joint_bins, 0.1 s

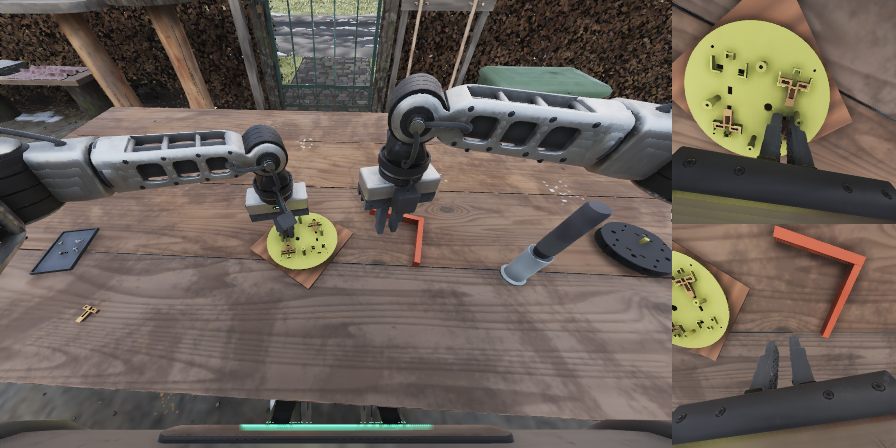R joints 87 34 -87 112 -91 93 68, 384 -95 106, -1 -1 -100, 18 -98 0, 15. L joints 81 33 -93 102 -100 83 -101, 430 112 27, 1 1 -100, -18 98 0, 8. Torso joints 320. Base. Head 0 50. Camera 117 0 429, 64 0 -77, 0 -100 0

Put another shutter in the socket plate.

128 128 128 128 128 128 128 35 128 128 128 129 128 128 129 54 128 128 128 128 128 128
